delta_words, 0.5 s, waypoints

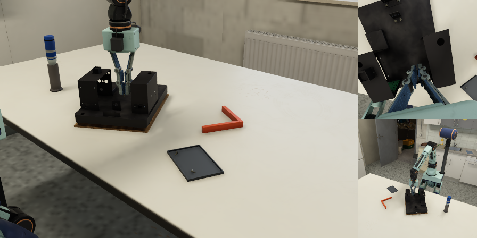R -169 409 1113, 0 100 0, 98 0 -19, 6. Base. Camera 514, 0 42 91, 100 0 0

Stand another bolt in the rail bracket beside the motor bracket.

R left 8 down 6 near 41 tipaway 0 open 1 B500500500
